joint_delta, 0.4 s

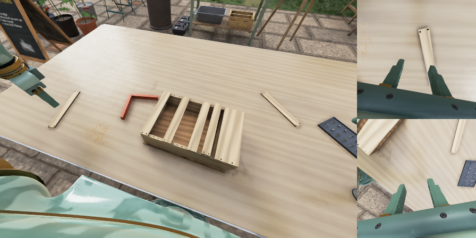R joints 133 59 -93 117 -112 128 -45, 439 -267 264, 1 0 -100, 86 -51 0, 45. L joints 125 105 -106 107 -132 116 131, 352 565 98, 0 0 -100, 23 97 0, 50. Torso joints 196. Base. Head 18 57. Camera 197 22 455, 52 17 -84, 31 -95 0

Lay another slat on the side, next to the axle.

R507551459474461509610500 L580526400451477471683500 B500500500
